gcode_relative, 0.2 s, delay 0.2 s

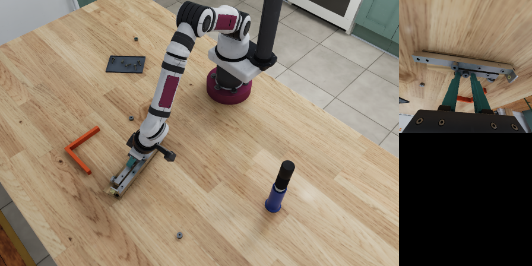R 471 30 44, 15 -41 -90, 94 34 0, 25. Camera 710 585 940, -41 -43 -80, -72 69 0

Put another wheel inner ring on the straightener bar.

G91 G1 X-8.9 Y-11.7 Z9.2 A0.0 B0.0 C-1.5 S24.5
